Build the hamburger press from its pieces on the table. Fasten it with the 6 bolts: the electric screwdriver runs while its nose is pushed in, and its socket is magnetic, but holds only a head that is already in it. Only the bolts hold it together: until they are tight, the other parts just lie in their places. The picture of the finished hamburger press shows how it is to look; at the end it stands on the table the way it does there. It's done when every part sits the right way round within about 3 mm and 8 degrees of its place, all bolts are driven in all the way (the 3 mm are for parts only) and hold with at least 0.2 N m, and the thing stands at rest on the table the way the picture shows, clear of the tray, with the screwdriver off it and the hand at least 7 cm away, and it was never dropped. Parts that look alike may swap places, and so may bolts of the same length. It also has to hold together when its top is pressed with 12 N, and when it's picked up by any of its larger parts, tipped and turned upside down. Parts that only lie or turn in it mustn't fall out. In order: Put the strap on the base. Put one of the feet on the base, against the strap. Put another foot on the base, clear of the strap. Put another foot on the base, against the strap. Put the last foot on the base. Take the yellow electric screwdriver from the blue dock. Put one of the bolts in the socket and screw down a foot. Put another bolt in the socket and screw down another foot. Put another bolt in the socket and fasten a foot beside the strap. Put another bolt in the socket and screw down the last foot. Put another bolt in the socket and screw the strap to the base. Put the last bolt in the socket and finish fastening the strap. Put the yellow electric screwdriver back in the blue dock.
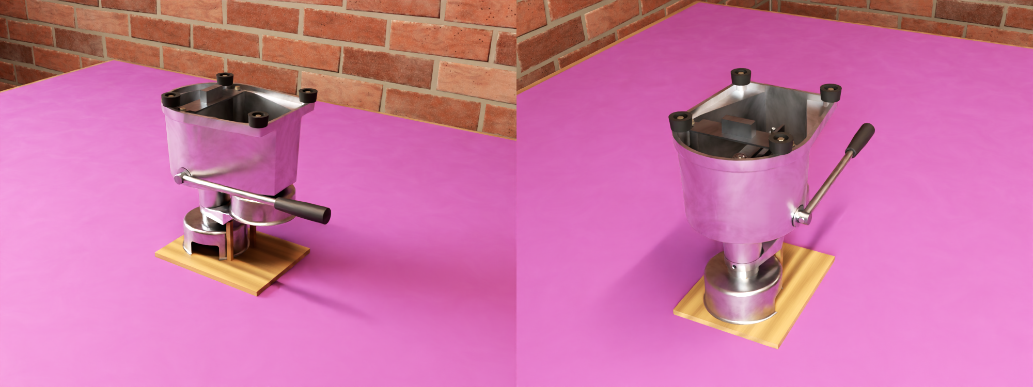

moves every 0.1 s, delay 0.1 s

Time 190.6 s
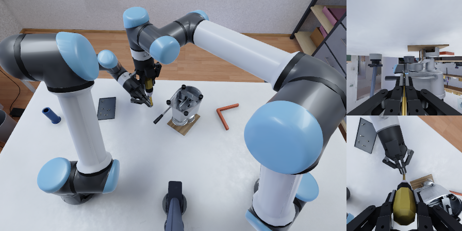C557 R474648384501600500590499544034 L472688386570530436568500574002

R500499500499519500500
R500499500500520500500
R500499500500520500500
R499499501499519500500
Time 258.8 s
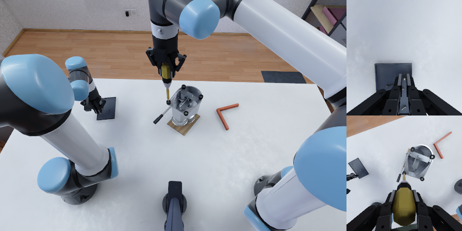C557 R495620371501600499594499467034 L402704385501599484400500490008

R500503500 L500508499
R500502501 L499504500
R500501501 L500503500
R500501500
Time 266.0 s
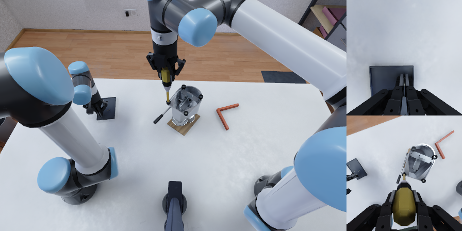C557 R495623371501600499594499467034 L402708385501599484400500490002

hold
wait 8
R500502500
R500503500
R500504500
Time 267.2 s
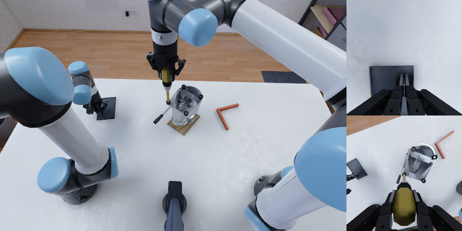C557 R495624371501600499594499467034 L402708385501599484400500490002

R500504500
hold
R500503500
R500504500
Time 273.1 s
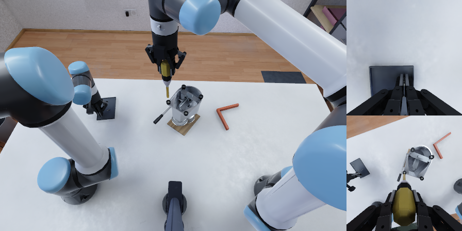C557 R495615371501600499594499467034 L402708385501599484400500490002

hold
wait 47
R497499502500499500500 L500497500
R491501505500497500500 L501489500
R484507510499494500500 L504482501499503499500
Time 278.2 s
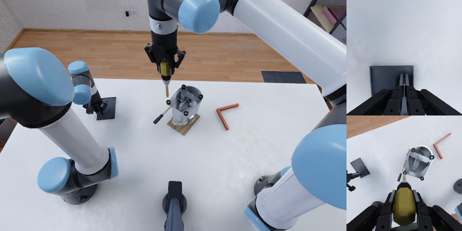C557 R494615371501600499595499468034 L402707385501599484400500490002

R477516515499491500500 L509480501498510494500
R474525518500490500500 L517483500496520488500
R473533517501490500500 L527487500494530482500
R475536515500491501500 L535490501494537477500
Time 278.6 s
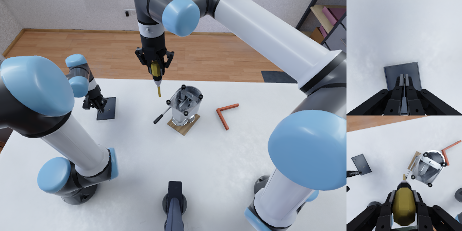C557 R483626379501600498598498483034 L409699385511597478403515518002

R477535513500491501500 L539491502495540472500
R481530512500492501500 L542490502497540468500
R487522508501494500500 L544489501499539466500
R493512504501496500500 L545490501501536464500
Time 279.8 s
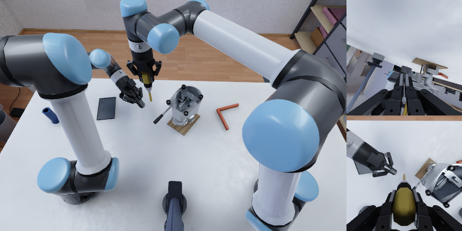C557 R474640384501600499600499496034 L464688385564544437559525577002

L522500501507505479500
L513500501505502487500
L505501500502501494500
L501501500500500498500
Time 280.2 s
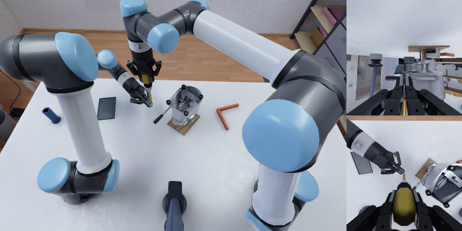C557 R474640384501600499600499496034 L472688386570531436568500574002

L500500500
hold
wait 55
R500500499
R499505499
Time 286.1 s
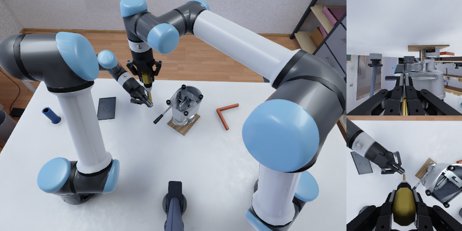C557 R474641384501600499600499496034 L472688386570530436567500574002

R499509498
R500511499
R500508499
R500506500
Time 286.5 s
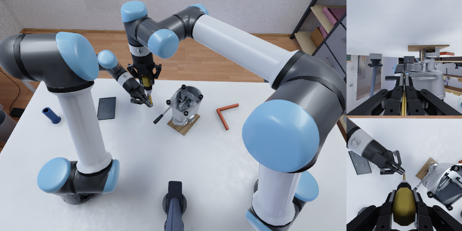C557 R474645384501600498600499496034 L472688386570530436567500574002

R500504500
R500503500
R500502500
hold
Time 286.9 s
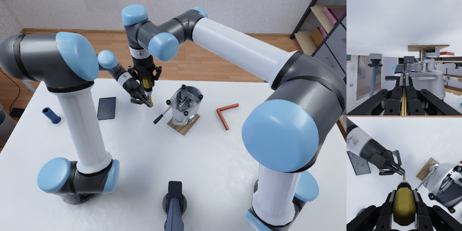C557 R474647384501600499600499496034 L472688386570530436567500574002

hold
R500499500
R500500500
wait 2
R499500501500497500500
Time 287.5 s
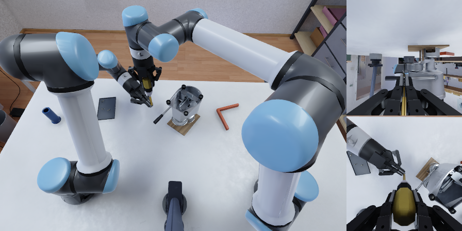C557 R474647384501600499600499496034 L472688386570531436567500574002

R499500501500494500500
R499500499500493501500
R500499498500495501500
R501499498500503501500
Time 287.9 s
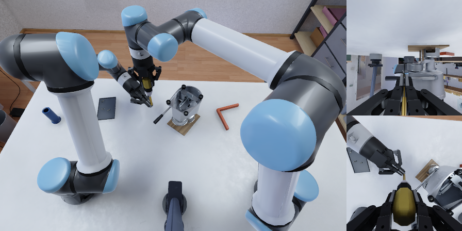C557 R474648384502600498600498503034 L472688386570531436568500574002

R502500499499510501500
R502500500499513500500
R501500501499511500500
R500500502499501500500
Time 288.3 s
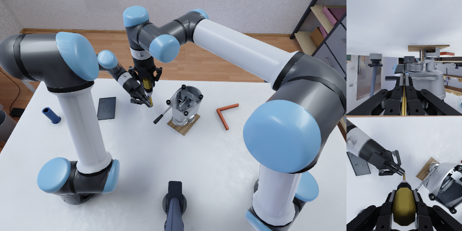C557 R474647384501600499600499492034 L472688386570531436568500574002

R500500502499491500500
R499500502500486500500
R498499501501485500500
R498499500501486500500
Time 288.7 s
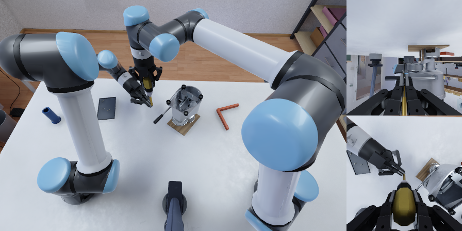C557 R474648384501600498600499500034 L472688386570531436567500574002

R499499499501491500500
R500499499500502500500
R501499499500513501500
R501499499500518501500
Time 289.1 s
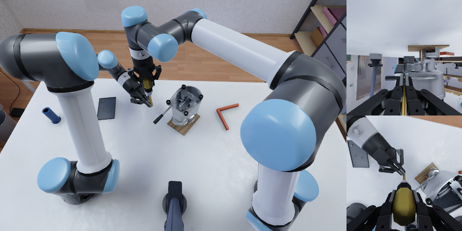C557 R474648384502600498600498508034 L472688386570530436568500574002

R500499499500518500500
R500500500499516500500
R500500500499513500500
R500499500500508500500
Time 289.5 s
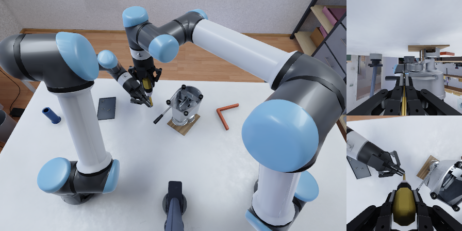C557 R474648384501600498599499483034 L472688386570531436568500574002

hold
hold
hold
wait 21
L500500500500500500514
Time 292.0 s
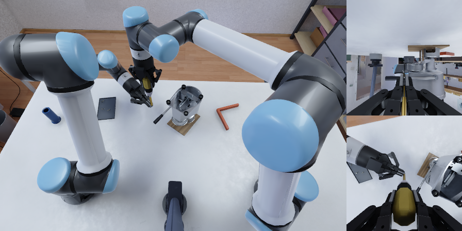C557 R474648384501600499598499478034 L472688386570531436567500574002

L500500500500500500507
hold
hold
hold
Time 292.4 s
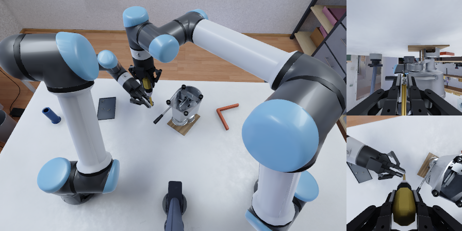C557 R474648384501600498598499478034 L472688386570531436567500574013

hold
R500498500 L499500501
R500492500 L494500505
R501484500 L488500509501500500496
R504476500 L483500511505502499500
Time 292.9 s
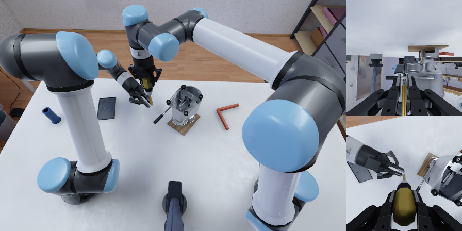C557 R474646384501600498598499478034 L470688387570531436567500574013

R508472500 L481501510510504497500
R513465500 L479501507517507494500
R518459499 L477500504523509492500
R522456498 L479499502526511493500
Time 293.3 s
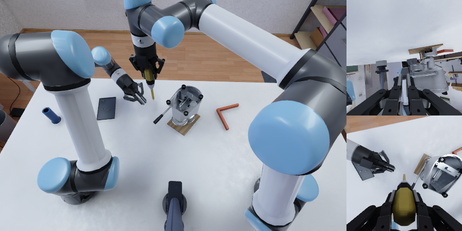C557 R479630384501600499598499478034 L460688391567540438573478565008

R527458497 L481500501527512493500
R535466496 L483500501527512494500
R542475496 L483501501527513495500
R547484495 L482502502527514496500
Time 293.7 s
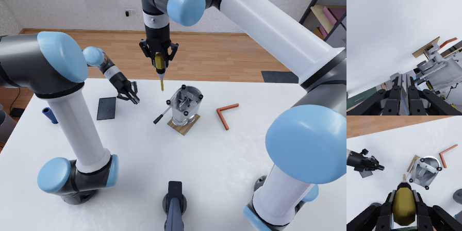C557 R492617382500600498598499478034 L453688391563555444578452540008

R550491495 L479503502526515496500
R551496496 L477503502526516497500
R552500498 L475504502526516499500
R550502497 L472506502525517500500
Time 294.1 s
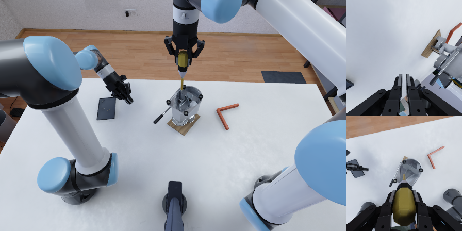C557 R516614380500600498598499478034 L442690393554573457579438495008

R546503496 L470507502524518501500
R534502496 L468506503524518503500
R522501498 L466505503524519504500
R511500499 L463507503523520505500
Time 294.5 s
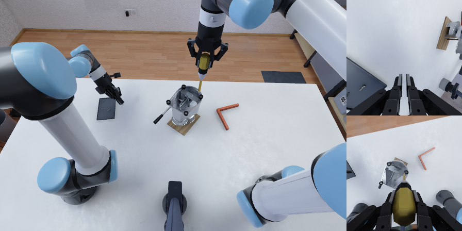C557 R531615378500600498598499478034 L428692394543586473572449453008

L463508504522520507500
L466508503521520508500
L469507502520520509500
L472506502519520511500
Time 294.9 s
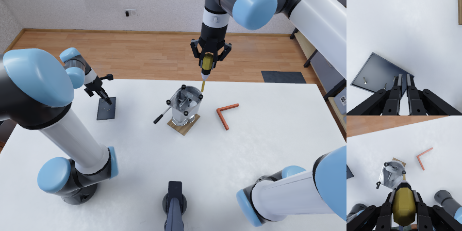C557 R532615378501600498598499478034 L415695395530595488559472424008

L474505503517519512500
L480505502513515509500
L487503502509510506500
L494502501505505504500
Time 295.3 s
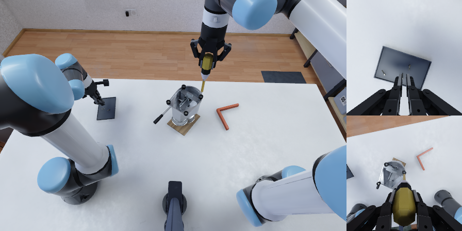C557 R532615378501600498598499478034 L405697396516599503539497408008

hold
hold
hold
hold
hold
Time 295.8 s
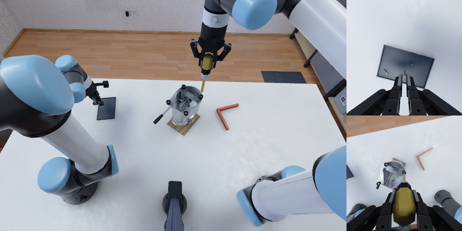C557 R532615378501600498598499478034 L404698396514599506537500407008

hold
hold
hold
hold
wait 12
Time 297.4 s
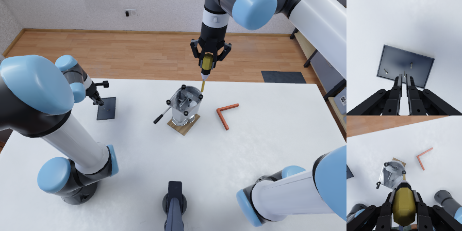C557 R532615378501600498598499478034 L404698396514599506537500407008

hold
hold
hold
hold
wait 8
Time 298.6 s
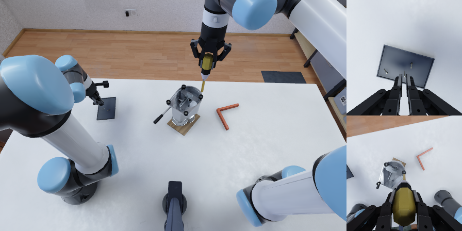C557 R532615378501600498598499478034 L404698396514599506537500407008

hold
hold
hold
hold
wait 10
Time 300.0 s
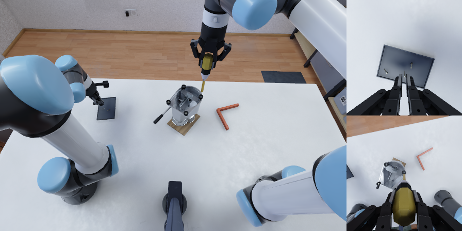C557 R532615378501600498598499478034 L404698396514599506537500407008

hold
hold
hold
hold
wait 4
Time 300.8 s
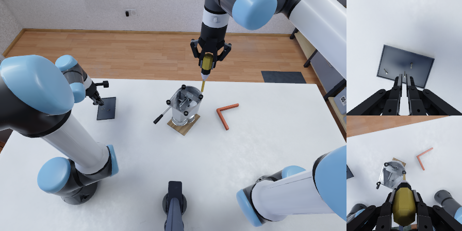C557 R532615378501600498598499478034 L404698396514599506537500407008

hold
hold
hold
hold
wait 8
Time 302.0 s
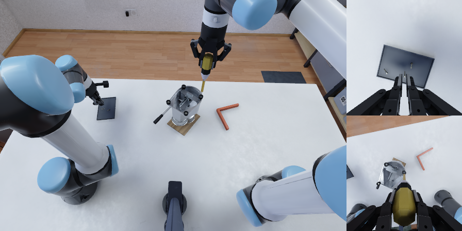C557 R532615378501600498598499478034 L404698396514599506537500407008

hold
hold
hold
hold
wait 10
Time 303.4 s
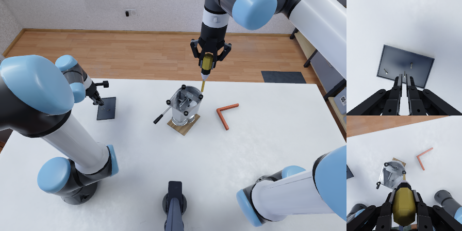C557 R532615378501600498598499478034 L404698396514599506537500407008

hold
hold
hold
hold
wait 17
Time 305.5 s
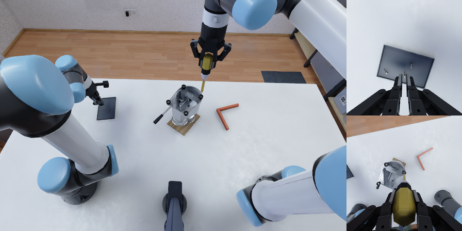C557 R532615378501600498598499478034 L404698396514599506537500407008

hold
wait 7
R500502500 L500504500
R500507500 L500511500
R500509500 L500517499
